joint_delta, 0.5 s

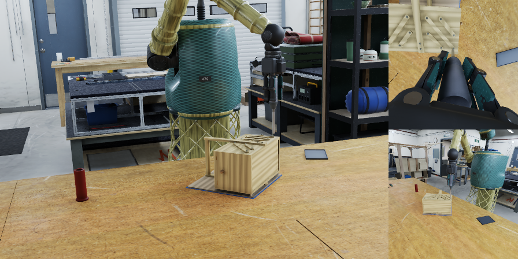R joints 137 -14 39 84 -20 -55 6, 706 241 328, 0 0 -100, -70 72 0, 31. Torso joints 673. Base. Camera 2517 -99 626, -97 1 -22, 3 100 -5

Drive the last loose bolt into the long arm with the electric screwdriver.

R504504501510501503501492
